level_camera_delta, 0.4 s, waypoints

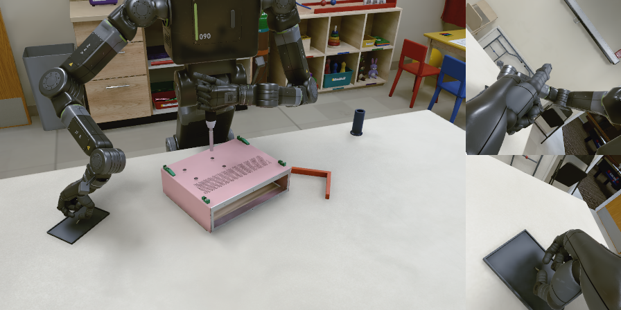R -442 777 925, -4 100 -6, -98 -3 18, 3, tips 17 34 106, 18 61 108, 6 43 74, -10 40 66, -21 39 59. L -116 461 1154, -88 -5 47, 47 7 88, 0, tips 65 -95 80, 22 -37 72, 5 -30 63, -11 -30 65, -29 -45 76. Base. Camera 792, 0 52 85, 100 0 0

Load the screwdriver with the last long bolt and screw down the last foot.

R500517500500501500501t500499500i500500500m500500500r500500499l500500500 L500500500500500499500t499500500i500498497m500496496r500498497l500500498 B500500500
